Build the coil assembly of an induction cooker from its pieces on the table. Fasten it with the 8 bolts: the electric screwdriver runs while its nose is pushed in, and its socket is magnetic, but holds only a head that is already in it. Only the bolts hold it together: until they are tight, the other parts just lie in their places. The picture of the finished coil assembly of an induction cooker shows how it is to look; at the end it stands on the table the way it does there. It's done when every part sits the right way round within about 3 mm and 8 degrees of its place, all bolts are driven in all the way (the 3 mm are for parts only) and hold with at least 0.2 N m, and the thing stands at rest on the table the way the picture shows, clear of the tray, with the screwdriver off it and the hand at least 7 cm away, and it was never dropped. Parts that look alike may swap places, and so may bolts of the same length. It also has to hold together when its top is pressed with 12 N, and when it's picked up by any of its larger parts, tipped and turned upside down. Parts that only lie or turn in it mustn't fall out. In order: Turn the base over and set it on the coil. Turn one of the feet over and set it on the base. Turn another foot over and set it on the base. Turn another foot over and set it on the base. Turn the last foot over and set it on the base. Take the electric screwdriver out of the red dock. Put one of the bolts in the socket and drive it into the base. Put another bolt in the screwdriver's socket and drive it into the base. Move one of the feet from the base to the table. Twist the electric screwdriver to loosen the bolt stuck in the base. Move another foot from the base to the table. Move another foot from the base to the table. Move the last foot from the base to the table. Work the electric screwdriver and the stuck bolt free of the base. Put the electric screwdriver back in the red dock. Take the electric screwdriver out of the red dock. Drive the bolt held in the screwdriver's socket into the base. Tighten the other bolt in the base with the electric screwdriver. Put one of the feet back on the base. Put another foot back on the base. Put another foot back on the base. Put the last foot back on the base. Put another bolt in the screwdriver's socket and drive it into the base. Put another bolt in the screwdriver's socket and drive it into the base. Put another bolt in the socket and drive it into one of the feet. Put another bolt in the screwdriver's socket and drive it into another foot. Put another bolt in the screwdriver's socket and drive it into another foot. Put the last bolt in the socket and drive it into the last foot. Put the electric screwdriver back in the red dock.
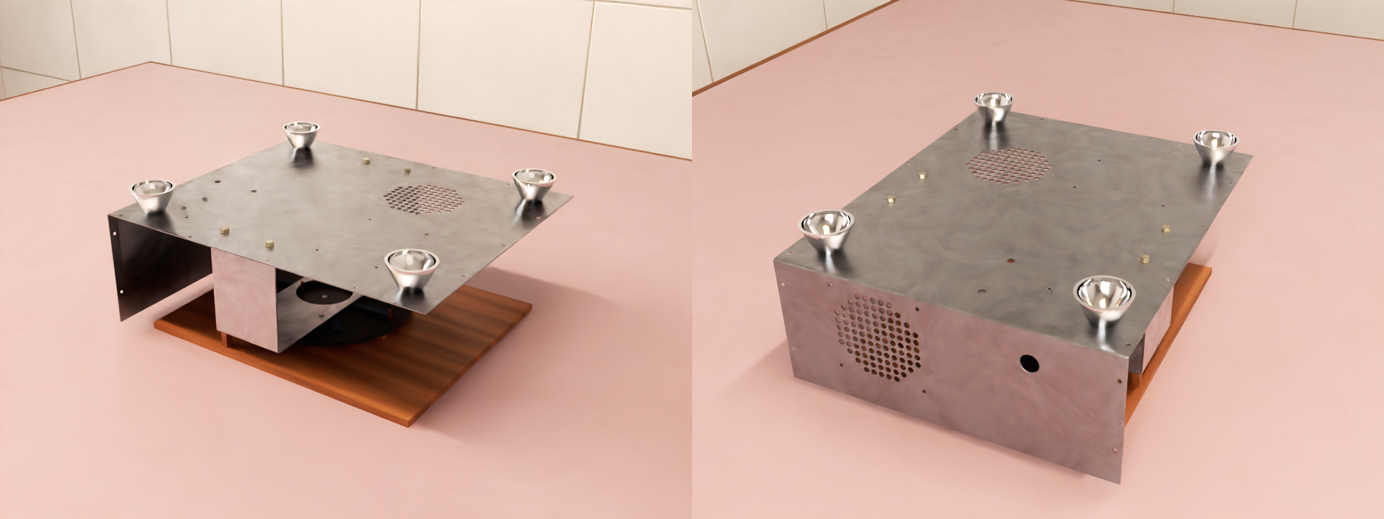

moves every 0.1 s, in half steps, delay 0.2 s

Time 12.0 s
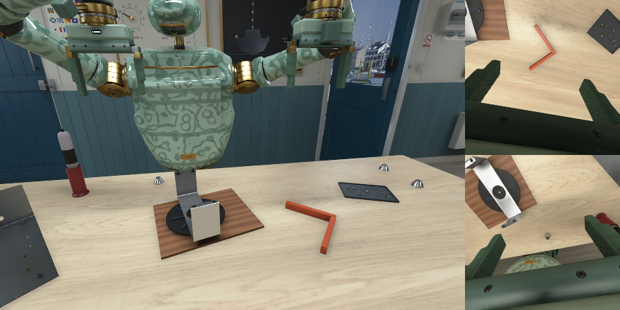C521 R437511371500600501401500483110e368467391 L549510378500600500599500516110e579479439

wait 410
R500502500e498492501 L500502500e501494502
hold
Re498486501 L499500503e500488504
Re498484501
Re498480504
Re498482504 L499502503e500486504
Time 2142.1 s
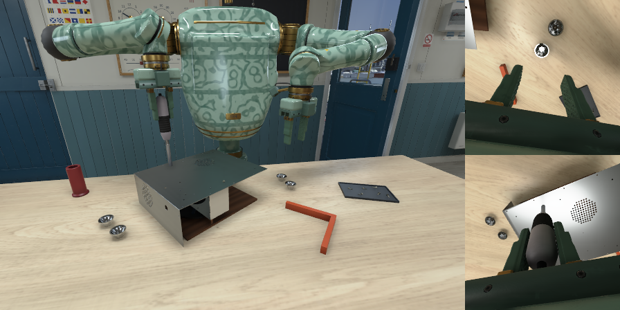C521 R452530401501600499581500559032e382479419 L548551411498600503580500559054e614482439

R498500501503478501500
R497500499503474501500
R499500498501472502500
R499500498501472502500
R497500499501472502500
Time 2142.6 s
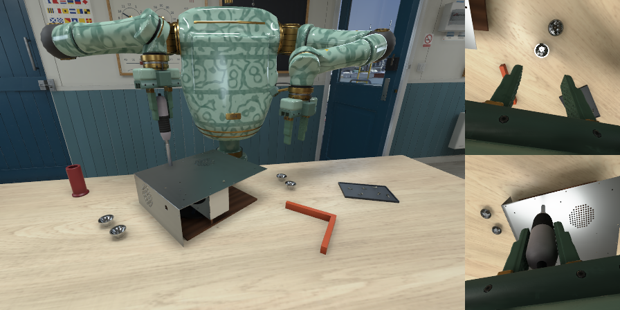C521 R452530401500600499566500575031e382478419 L548551411498600503580500559054e614482439

R497500499500472500500
R496502498502474499500
R498500497503474501500
R498500497501474502500
R498500497501484502500
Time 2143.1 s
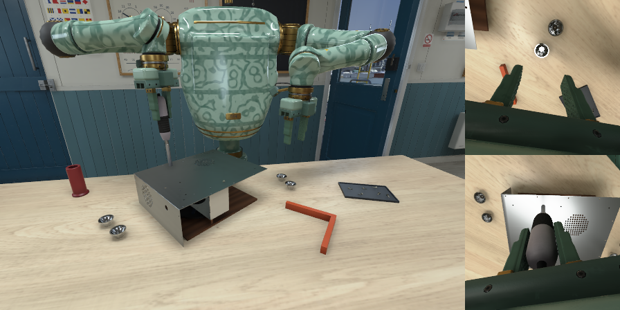C521 R452530401501600499547500588032e382477419 L548551411498600503580500559054e614482439

hold
hold
R497500499
hold
hold
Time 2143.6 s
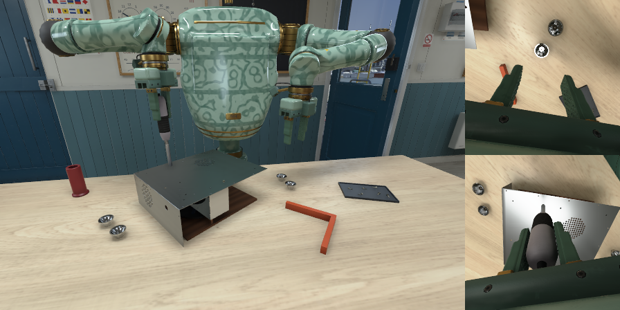C521 R452530400501600499540501592032e381477420 L548551411498600503580500559054e614482439

hold
hold
hold
hold
hold
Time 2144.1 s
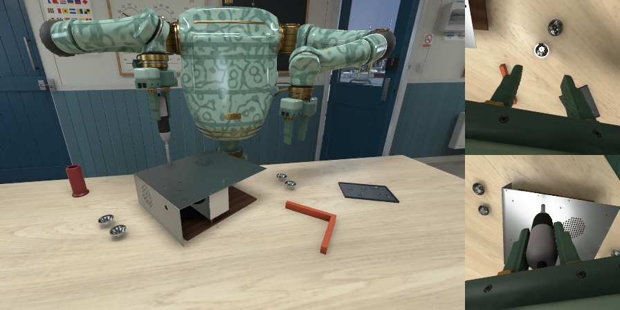C521 R452530400501600499540501592031e381477420 L548551411498600503580500559054e614482439

R497500499503494501500
R497500499500482500500
R497500499500474500500
R499498498500474500500
R499498498498474501500
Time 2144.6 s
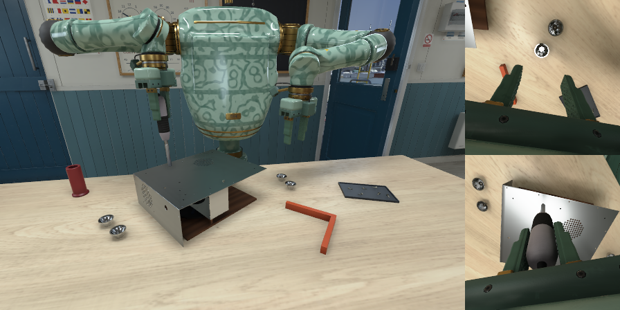C521 R452530400502600498527502596031e381476420 L548551411498600503580500559054e614482439

R499498498500472500500
R498498497500472500500
R498498497500474500500
R498498497500474500500
R500496496500472500500
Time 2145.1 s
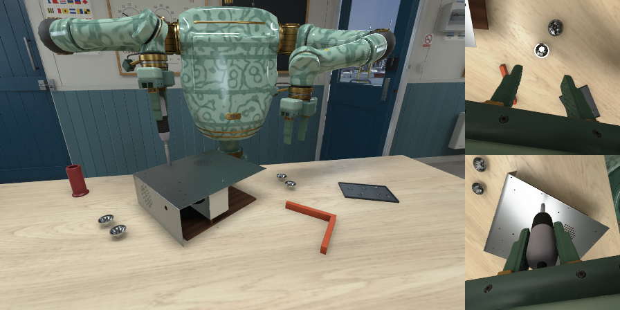C521 R451530400502600497504503600031e380475420 L548551411498600503580500559054e614482439

R500496496501480502500
hold
R501496497502498499500
hold
hold
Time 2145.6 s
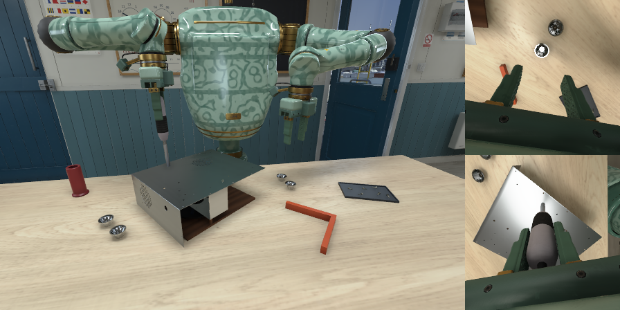C521 R451530400502600497489503599031e380474420 L548551411498600503580500559054e614482439

hold
hold
hold
hold
hold
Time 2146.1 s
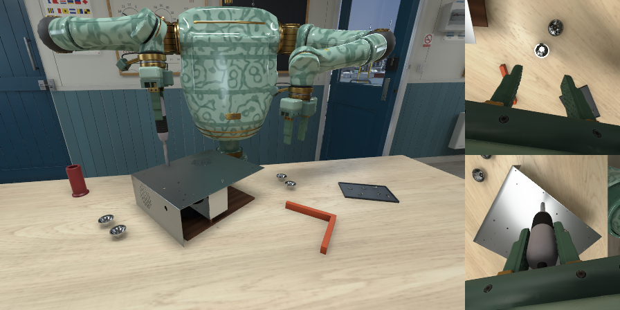C521 R451530399502600497489503599031e380474420 L548551411498600503580500559054e614482439

hold
R502498499502496499500
R502498499500486500500
R501498497500476500500
R501498497500472500500
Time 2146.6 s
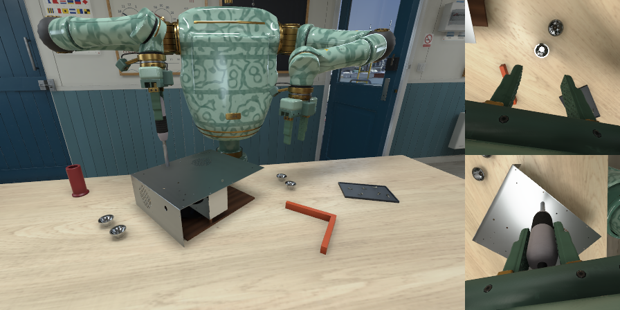C521 R451530399502600497482504598031e380474421 L548551411498600503580500559054e614482439

R501498497500472500500
R502498496500474500500
R502498496500474500500
R501496495500472500500
R501498495500472500500
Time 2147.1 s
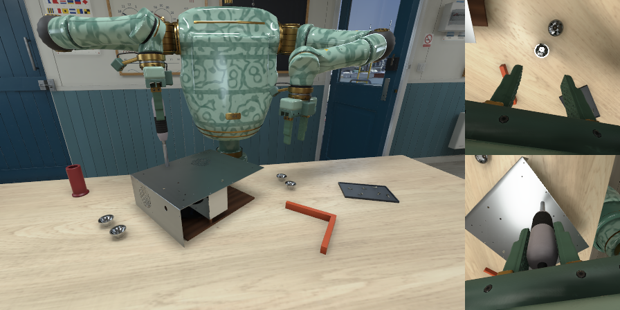C521 R451530399503600497457504590031e380473421 L548551411498600503580500559054e614482439

R501500495500474500500
R502498496500478500500
R502498496500488500500
R502500496500496500500
hold
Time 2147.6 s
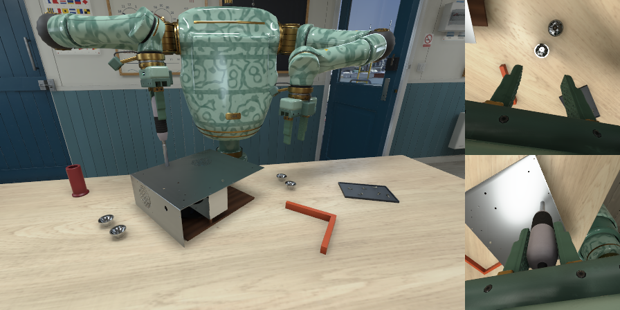C521 R451530399503600498441504581031e380472421 L548551411498600503580500559054e614482439

hold
hold
hold
hold
hold
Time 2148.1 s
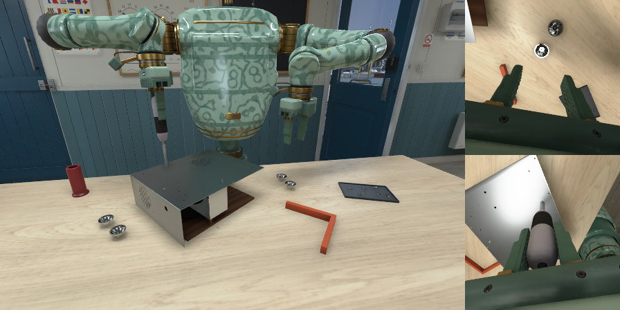C521 R451530399503600498441504581031e380472421 L548551411498600503580500559054e614482439

hold
hold
hold
R502498496500490500500
R502498496499480498500
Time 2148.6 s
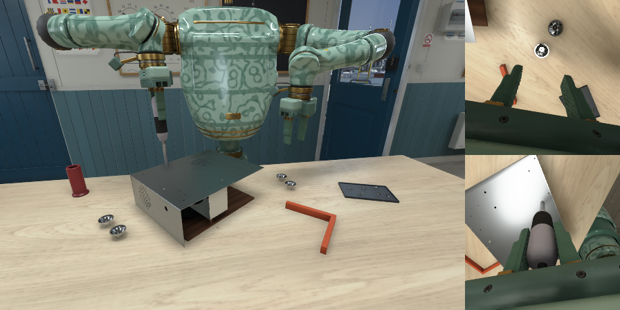C521 R451530399503600497440504580031e380472421 L548551411498600503580500559054e614482439

R501498495499474498500
R501498495499472498500
R504498495499474498500
R504498495498474497500
R504498495498472497500
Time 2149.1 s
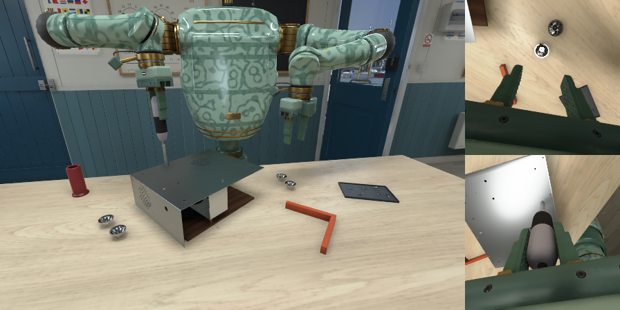C521 R451530399504600498424504565031e380471421 L548551411498600503580500559054e614482439

R506498494498472497500
R505500492500472496500
R505500492500474496500e499492503
R506500494498482497500
hold
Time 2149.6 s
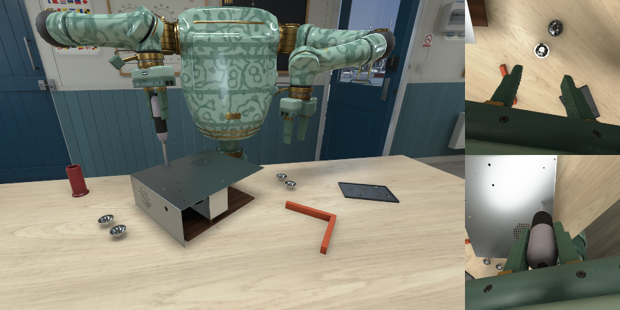C521 R451530398504600499409504542031e380470421 L548551411498600503581500559054e614482439

hold
hold
hold
hold
R504500495
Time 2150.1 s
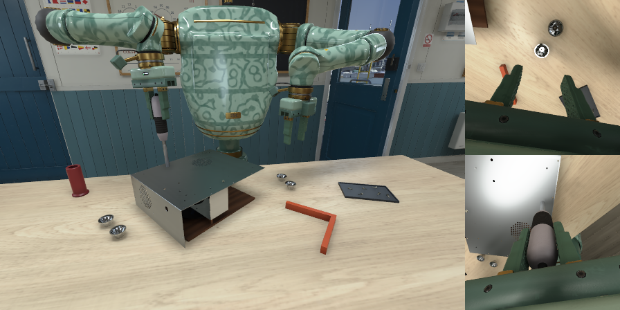C521 R451530398504600499409504540031e380469420 L548551411498600503580500559054e614482439

hold
hold
R504500495501500497500
R504498495500500496490
R504498495500492496500
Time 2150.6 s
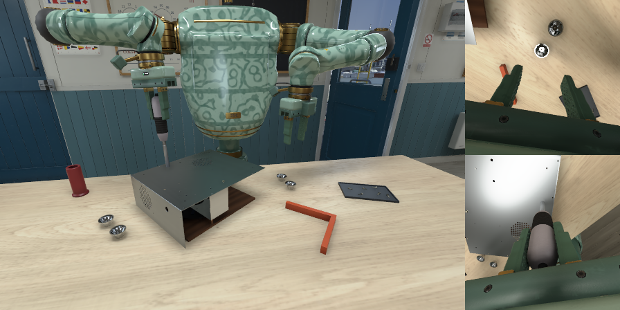C521 R451530398504600498409504540031e380469420 L548551411498600503580500559054e614482439

R504498495500482496500
R507498496499476494500
R508500498499474494500
R507500496499472494500
R507498496499472494500
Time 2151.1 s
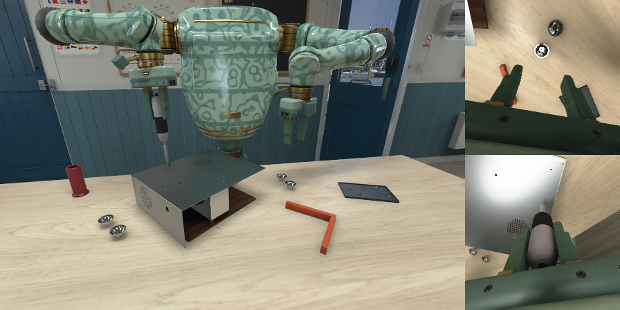C521 R451530398505600499403505525031e380469420 L548551411498600503580500559054e614482439

R507498496500472493500
R507500496501472495500
R507498496500472493500
R506498494500474496500
R504498495502480496500
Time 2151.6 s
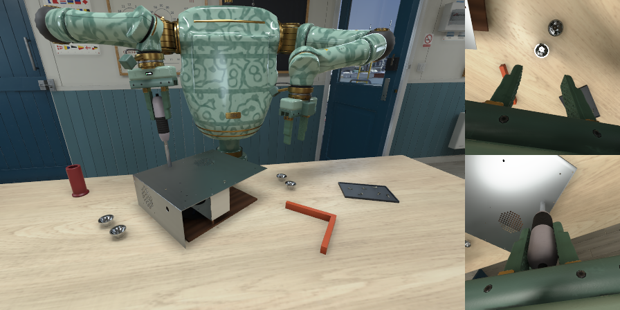C521 R452530398506600499400506498031e380468421 L548551411498600503580500559054e614482439

hold
R503498498501498495500
hold
R502500496
hold
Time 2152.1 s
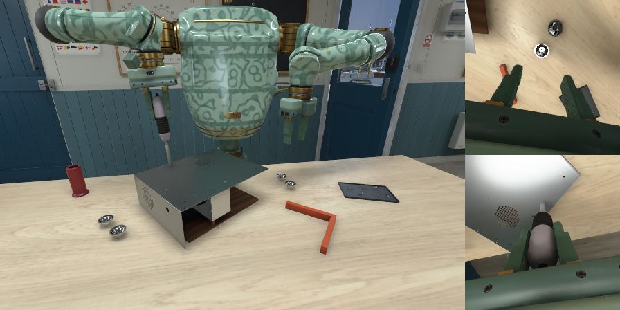C521 R453529397506600501401506489030e381468420 L548551411498600503580500559054e614482439

hold
hold
hold
hold
hold
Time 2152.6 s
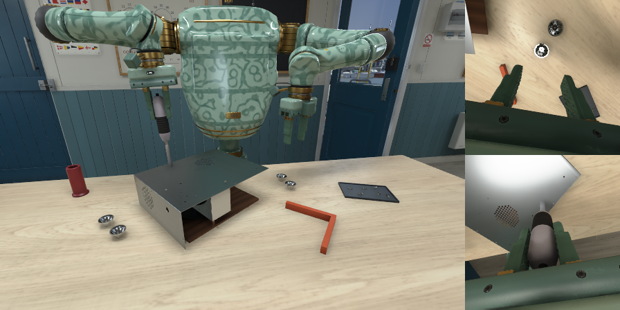C521 R453529397507600500401507489031e380468420 L548551411498600503580500559054e614482439

hold
hold
hold
hold
hold
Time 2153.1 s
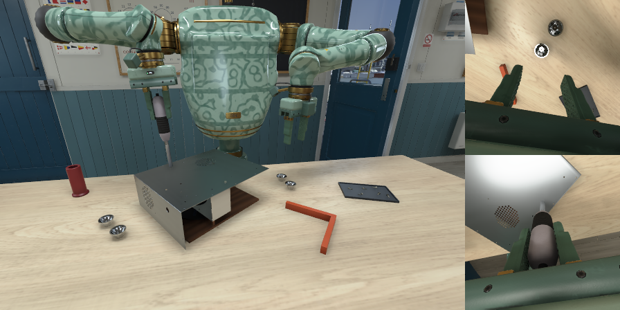C521 R452529397507600500401507489031e380468420 L548551411498600503580500559054e614482439

hold
hold
hold
hold
hold
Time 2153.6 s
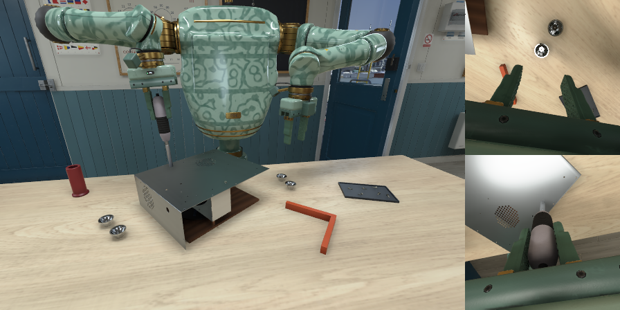C521 R453529397507600500401507489031e380468420 L548551411498600503580500559054e614482439

hold
hold
hold
hold
hold
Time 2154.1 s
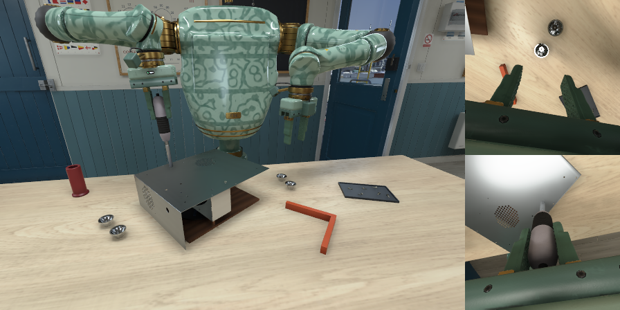C521 R453529397507600500401507489031e381468420 L548551411498600503580500559054e614482439

hold
hold
hold
hold
hold
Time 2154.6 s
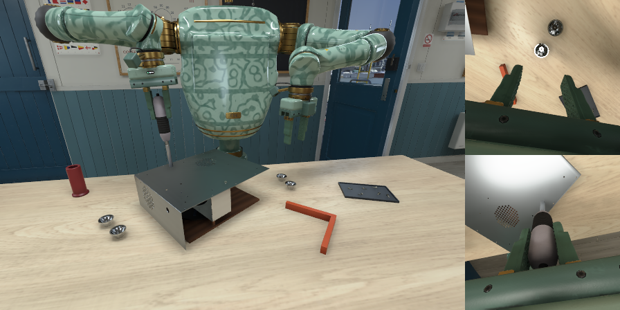C521 R453529397507600500401507489031e380468420 L548551411498600503580500559054e614482439

R500502500501500497490
R498502501501500497490
R497502499501500497490
R498502501501500497490
R498502501499500498490
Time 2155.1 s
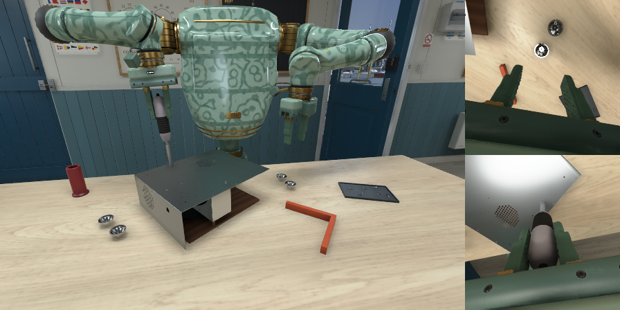C521 R453529397507600499401507489030e380468421 L548551411498600503580500559054e614482439

R498502504499500498490
R498500504
R498500504499502498500
hold
hold
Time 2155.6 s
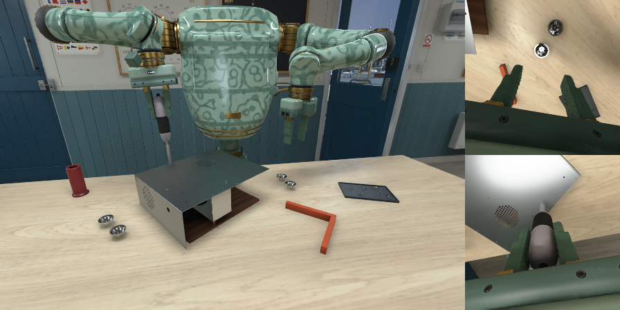C521 R453529398507600498401507489031e380468421 L548551411498600503580500559054e614482439

R497498499502500499500
hold
hold
hold
hold
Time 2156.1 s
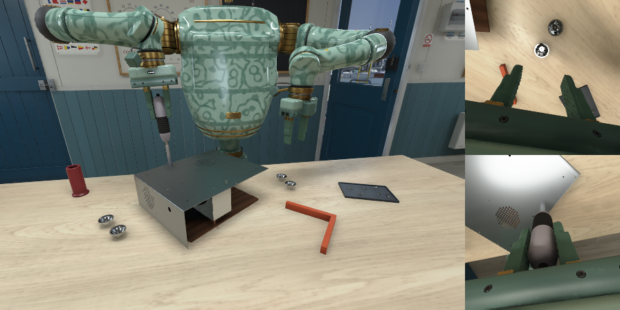C521 R452529398507600497401507489031e380468421 L548551411498600503580500559054e614482439

hold
hold
hold
hold
R501498502
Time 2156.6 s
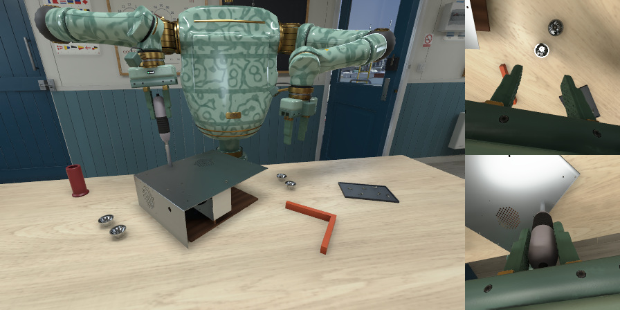C521 R452529398507600497401507489031e379468421 L548551411498600503581500559054e614482439

R501498502500500500500
R502498503
R500498504499500498500
hold
R502498503500500500500
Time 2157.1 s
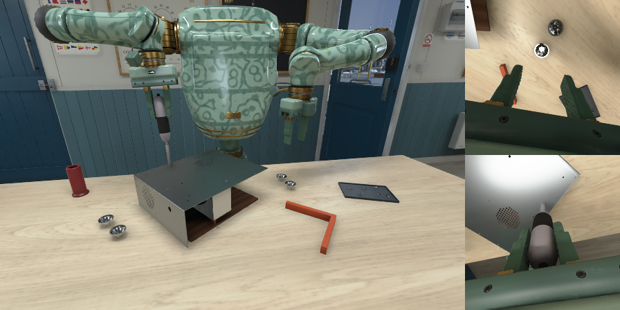C521 R452529399506600496401506489031e380468421 L548551411498600503580500559054e614482439

hold
R501498502
hold
hold
hold
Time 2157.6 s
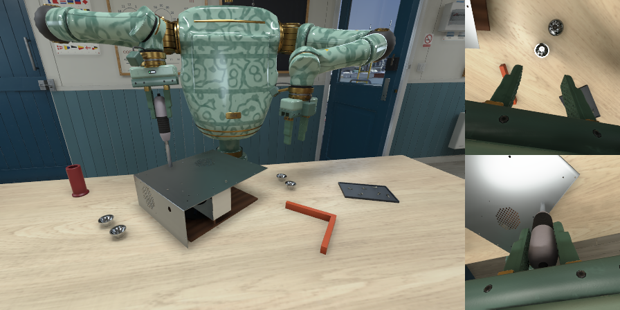C521 R452529399506600496401505489031e380468421 L548551411498600503580500559054e614482439

hold
hold
hold
hold
hold
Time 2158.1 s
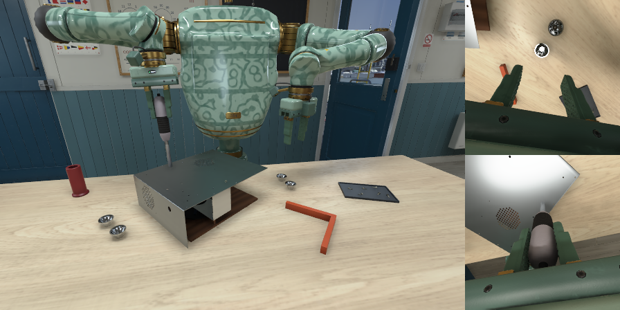C521 R452529399506600495401505489031e380468421 L548551411498600503580500559054e614482439

R501500502502500499525
hold
hold
hold
hold
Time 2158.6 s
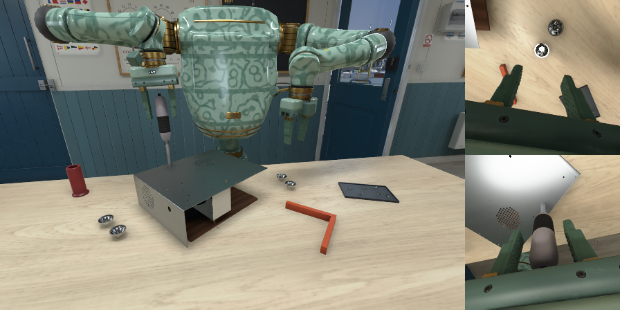C521 R452529399506600496401506489056e380468421 L548551411498600503580500559054e614482439

hold
hold
hold
hold
hold
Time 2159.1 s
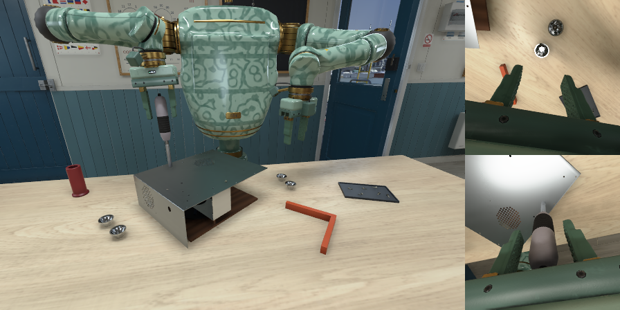C521 R452529399506600496401506489056e380468421 L548551411498600503580500559054e614482439

hold
hold
hold
hold
hold
